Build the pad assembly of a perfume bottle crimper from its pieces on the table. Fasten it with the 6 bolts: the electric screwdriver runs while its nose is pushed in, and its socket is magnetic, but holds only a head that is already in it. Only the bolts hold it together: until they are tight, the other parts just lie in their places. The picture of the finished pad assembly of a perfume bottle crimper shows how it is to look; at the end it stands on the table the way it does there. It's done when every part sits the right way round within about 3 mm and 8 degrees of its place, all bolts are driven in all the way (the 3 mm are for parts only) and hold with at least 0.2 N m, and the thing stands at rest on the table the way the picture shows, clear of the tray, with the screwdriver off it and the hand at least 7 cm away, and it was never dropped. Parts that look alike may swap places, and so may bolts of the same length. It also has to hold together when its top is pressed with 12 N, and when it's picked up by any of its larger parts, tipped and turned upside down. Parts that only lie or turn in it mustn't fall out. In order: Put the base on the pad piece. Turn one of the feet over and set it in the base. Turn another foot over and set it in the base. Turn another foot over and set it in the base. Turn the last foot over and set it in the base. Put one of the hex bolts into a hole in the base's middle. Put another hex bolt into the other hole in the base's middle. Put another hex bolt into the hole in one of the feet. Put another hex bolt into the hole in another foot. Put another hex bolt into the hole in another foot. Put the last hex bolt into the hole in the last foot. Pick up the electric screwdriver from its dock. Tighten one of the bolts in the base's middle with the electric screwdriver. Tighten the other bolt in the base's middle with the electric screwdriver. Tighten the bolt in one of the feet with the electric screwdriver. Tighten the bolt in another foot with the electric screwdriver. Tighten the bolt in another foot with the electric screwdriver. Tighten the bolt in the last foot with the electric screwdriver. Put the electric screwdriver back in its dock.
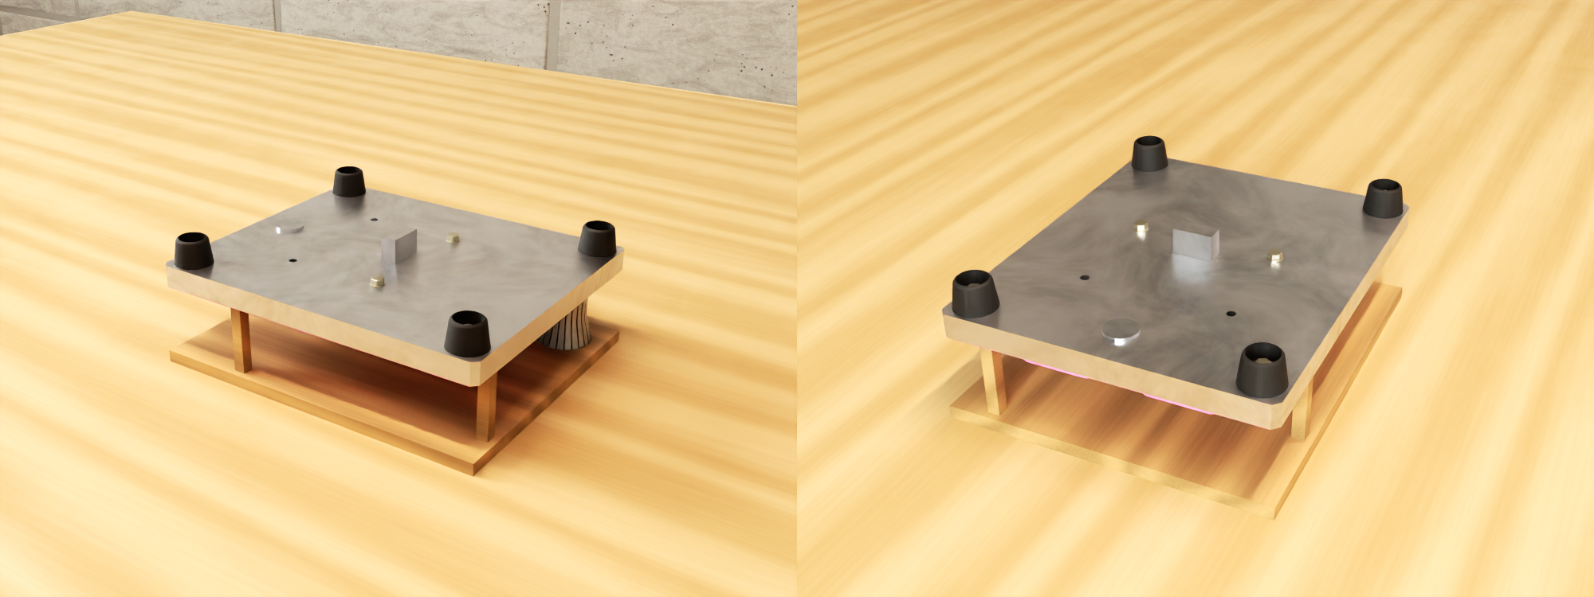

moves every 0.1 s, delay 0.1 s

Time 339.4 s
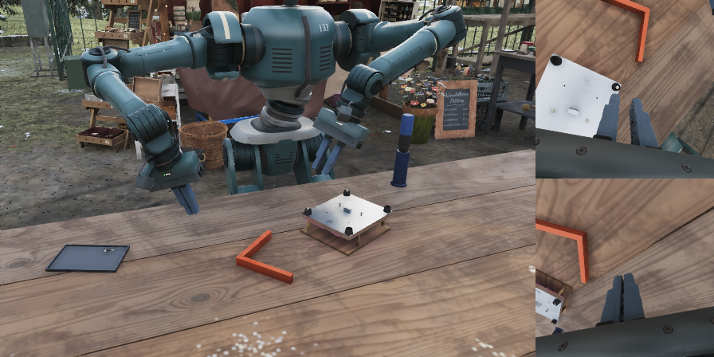C524 R460616457532593516406530515001e400550510 L527600478457589488422469554015e607527531

R535494511509515497500 L504487500499494509500
R535493510510514497500 L502491500499496506500
R534493510511514497500 L501495500499497504500
R533493511512514497500 L501497500
R534492511512514497500e509500490
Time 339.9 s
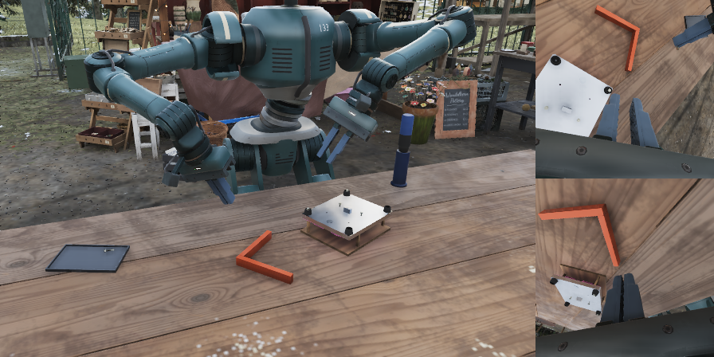C524 R479613463543588521416530546001e404552506 L529594478446582481421459547015e614528536

R535492511512514497500 L500500500
R534493511511513497500
R535493511511513497500
R535493510511514497500
R535493510512514497500
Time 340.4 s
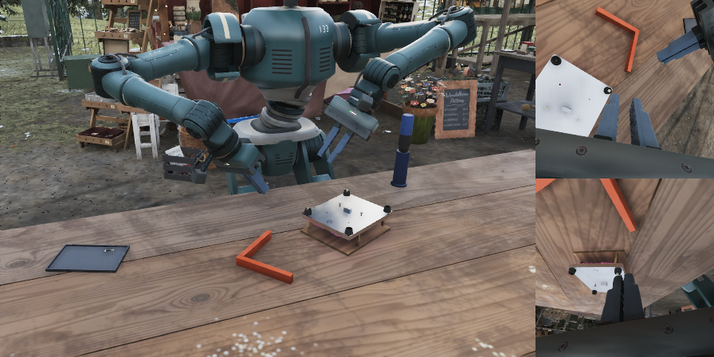C524 R498609469554580527433521571001e409553500 L529594478446582481421459546015e615528536

R534493510512513497500
R533493509511513497500
R531493509510513497500
R527493508509511497500
R521494506508509498500
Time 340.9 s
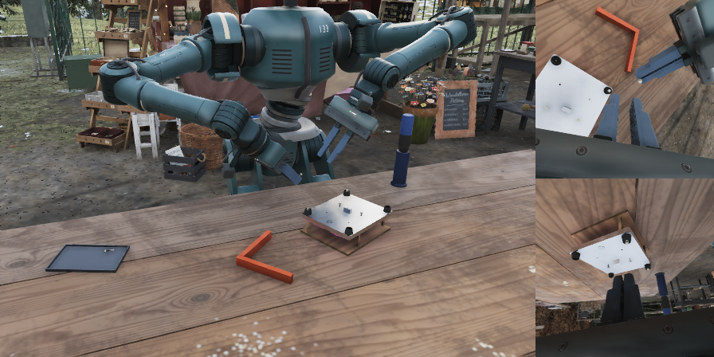C524 R516605474565571528454507589001e415555496 L529594478446582481421459546015e614528536

R515497505505506499500
R510499503503504499500
R505499501
hold
hold
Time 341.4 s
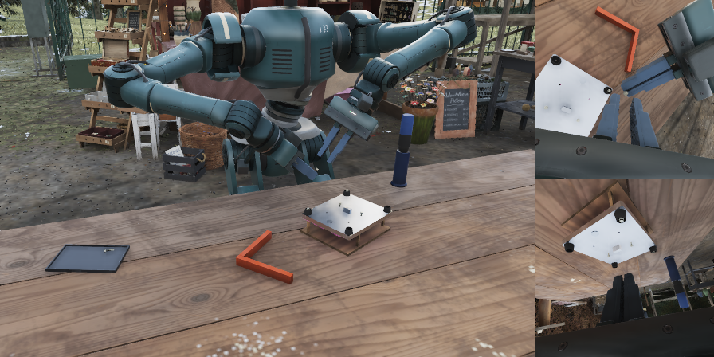C524 R524603476570566527464500593001e418556494 L529594478446582481421459546015e614528536

hold
hold
hold
hold
hold
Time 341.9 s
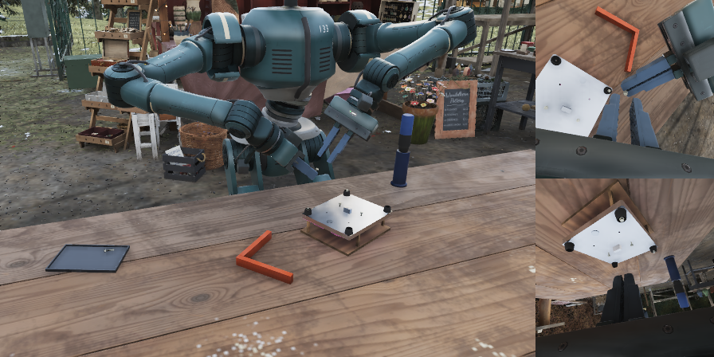C524 R524603476570566527464500593001e418556494 L529594478446582481421459546015e614528536

hold
hold
hold
hold
hold
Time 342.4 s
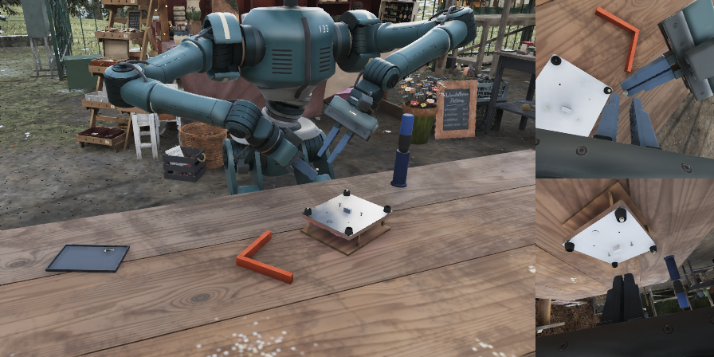C524 R524603476570566527464500593001e418556494 L529594478446582481421459546015e614528536

hold
hold
hold
hold
hold
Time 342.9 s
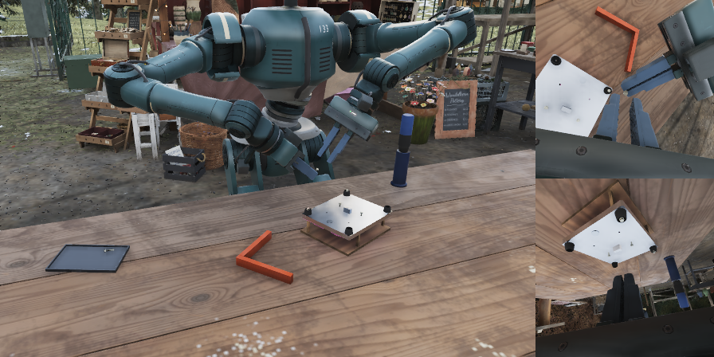C524 R524603476570566527464500593001e418556494 L529594478446582481421459546015e614528536

hold
hold
hold
hold
hold
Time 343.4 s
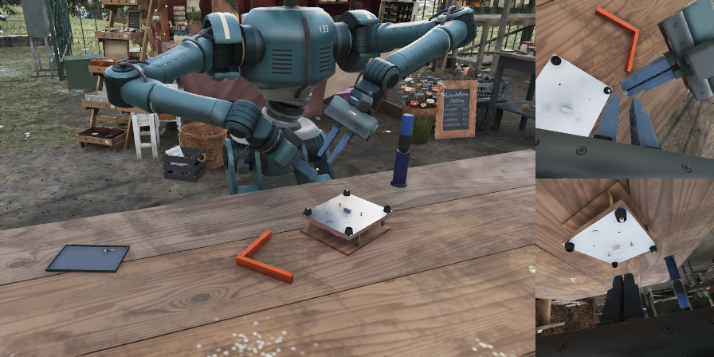C524 R524603476570566527464500593001e418556494 L529594478446582481421459546015e614528536

hold
hold
hold
hold
hold
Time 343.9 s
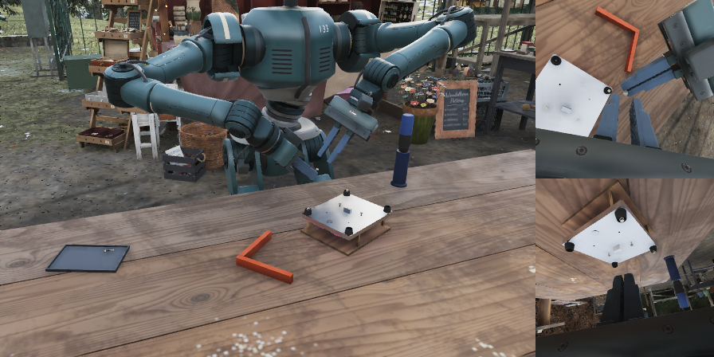C524 R524603476570566527464500593001e418556494 L529594478446582481421459546015e614528536

hold
hold
hold
hold
hold
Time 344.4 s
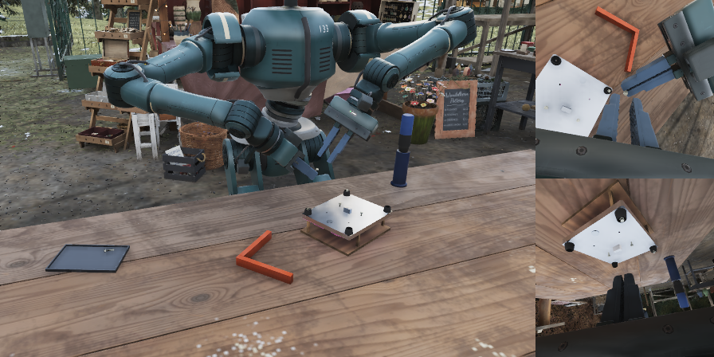C524 R524603476570566527464500593001e418556494 L529594478446582481421459546015e614528536

hold
L499501500
L496505498
L493509497501501500500
L492511497e490503492
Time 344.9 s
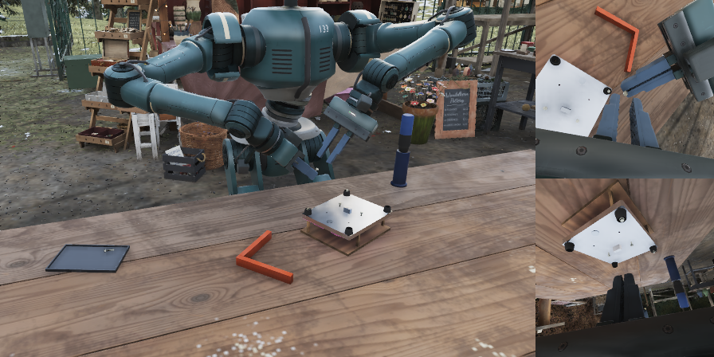C524 R524603476570566527464500593001e418556494 L529595477446582481421459546015e614529535

L494510497501500499500
L495507498
L497506499500500500500
hold
hold
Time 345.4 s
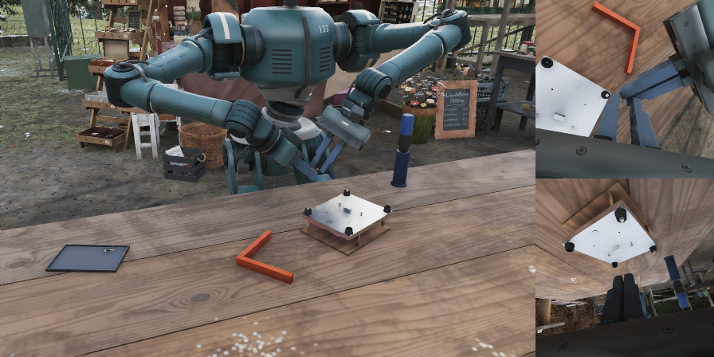C524 R524603476570566527464500593001e418556494 L525600476446582482422459546015e610530532

L500500500500500500485
hold
hold
hold
hold
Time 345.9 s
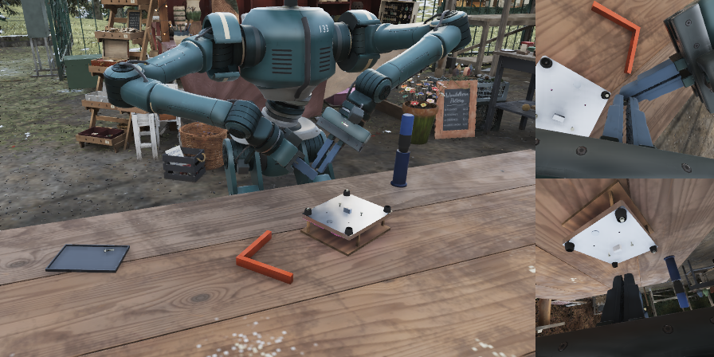C524 R524603476570566527464500593001e418556494 L525600476446582482422459546006e610530532

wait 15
R499500500500500500515
R499500500500500500513
R500500500
hold
R496502499 L503497501
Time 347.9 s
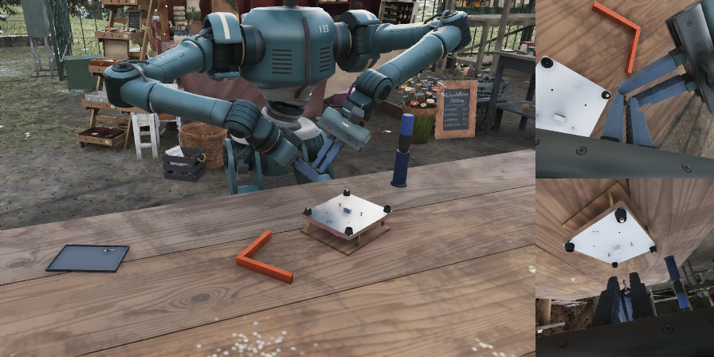C524 R524603476570566527464500593014e418556494 L525600476446582482422459546006e610530532

R487506496 L510490503500501499500
R474509493499500502500 L518491505500503496500
R461510491497499506500 L526502505501507491500
R452510490496499509500 L531513504502509487500
R447510490496499510500 L534516503502510485500
